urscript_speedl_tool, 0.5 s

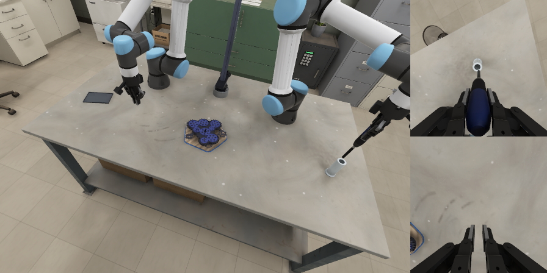R -298 645 795, 0 100 0, -85 0 53, 14. L 661 508 508, -1 100 1, -69 -1 -72, 30. Camera 796, 6 75 66, 100 -7 0

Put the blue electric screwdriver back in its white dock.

speedl(in_tool([0.000, 0.000, 0.000, 0.00, 0.00, 0.00]), a=5) # right
rq_move(213) # right
speedl(in_tool([0.011, -0.007, 0.011, 0.00, 0.01, -0.03]), a=5) # left
rq_move(195) # left
